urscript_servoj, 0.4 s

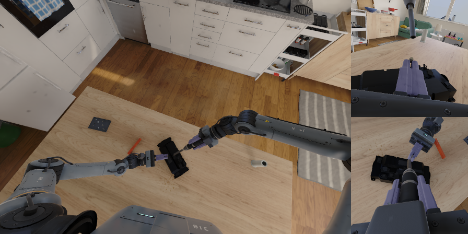R joints 90 43 -121 111 -32 31 7, 330 -65 235, -42 64 -64, 55 75 38, 30. L joints 15 52 -92 95 24 38 -150, 252 75 99, 31 -95 -4, -95 -31 1, 2. Torso joints 677. Base. Head 10 68. Camera 216 10 865, 37 7 -93, 18 -98 0
servoj([1.5661, 0.7479, -2.1204, 1.9310, -0.5606, 0.5469, 0.1227]) # right
rq_move(173) # right
servoj([0.2568, 0.9088, -1.6081, 1.6656, 0.4176, 0.6557, -2.6197]) # left
rq_move(250) # left
set_torso([0.677])
set_base([0.000, 0.000, 0.0000])
set_head([0.1762, 1.1855])

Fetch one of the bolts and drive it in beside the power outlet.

servoj([1.5776, 0.7150, -2.1186, 1.9711, -0.5799, 0.4502, 0.1432]) # right
rq_move(252) # right
servoj([0.2331, 0.9102, -1.6068, 1.6822, 0.4341, 0.5859, -2.6290]) # left
rq_move(247) # left
set_torso([0.686])
set_head([0.1792, 1.1857])
